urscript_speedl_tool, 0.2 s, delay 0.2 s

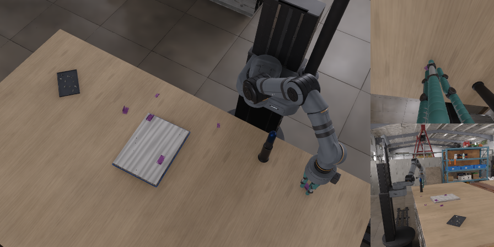R 516 1448 619, 0 100 0, -88 0 -47, 26. Base. Camera 1475, 1 84 54, 100 -2 0

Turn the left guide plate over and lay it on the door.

speedl(in_tool([0.000, 0.001, 0.018, 0.00, 0.00, 0.00]), a=5)
rq_move(203)
set_base([0.000, 0.000, 0.00])
